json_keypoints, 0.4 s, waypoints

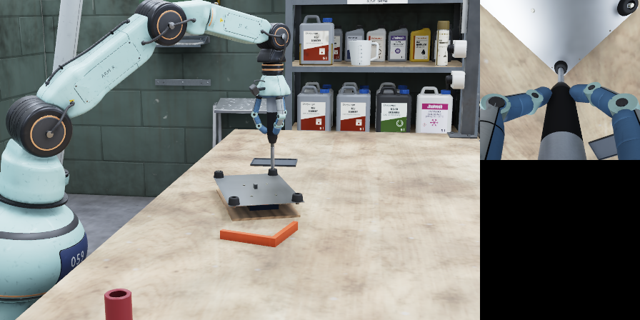R 433 438 931, 1 -2 -100, -56 83 -2, 24, tips 0 -18 146, 19 9 146, -17 10 146. Base. Camera 680 -1401 1244, -18 96 -21, 98 18 -1
{"arm": {"points": [432.1, 440.8, 1050.9, 445.1, 420.0, 931.4, 420.5, 456.1, 930.4], "thumb": [0.0, -18.5, 145.6], "index": [18.7, 9.4, 146.0], "middle": [-17.1, 10.4, 145.8]}, "base": [0.0, 0.0, 0.000]}

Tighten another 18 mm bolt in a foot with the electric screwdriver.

{"arm": {"points": [432.1, 441.2, 1053.6, 440.8, 426.5, 934.0, 424.6, 450.4, 933.3], "thumb": [0.0, 7.5, 129.5], "index": [-17.3, -8.5, 119.0], "middle": [16.8, -9.9, 118.3]}, "base": [0.0, -0.1, 0.000]}
